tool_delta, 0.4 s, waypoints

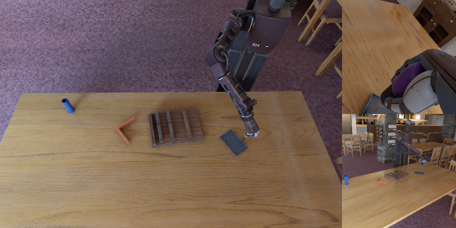R 450 1026 524, 11 99 7, 52 1 -86, 22, tips 13 21 104, 19 54 104, 5 57 104, -8 36 47, -18 35 43. Base. Camera 1180, 1 85 52, 100 -2 0

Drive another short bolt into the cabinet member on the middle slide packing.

R505521500495500534486t500516496i500495499m501493497r500499500l500500500 B500500500
